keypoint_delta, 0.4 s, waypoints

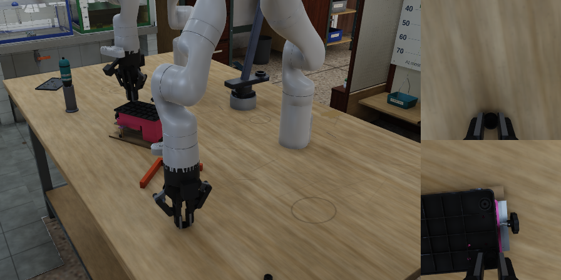R -255 457 1230, 0 100 1, -81 0 59, 15. L -60 559 719, 0 100 0, 91 0 41, 15. Camera 586, 0 46 89, 100 0 0

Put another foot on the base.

R500504501488500508512500490 L500500500486500494514500506
